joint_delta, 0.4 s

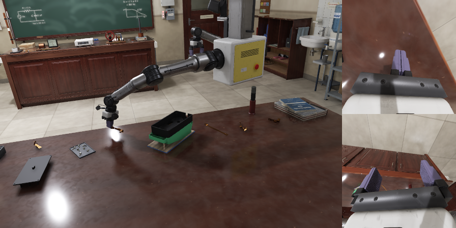R joints 85 16 -64 95 86 -115 77, 505 -28 350, 0 0 -100, 0 -100 0, 94. L joints 42 89 -80 55 106 -49 -13, 277 849 49, 6 21 -98, 38 -91 -17, 0. Torso joints 307. Base. Camera -1236 1260 779, 79 -46 -41, -52 -85 -6

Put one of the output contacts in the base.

L516530523532476466513501 B500500500
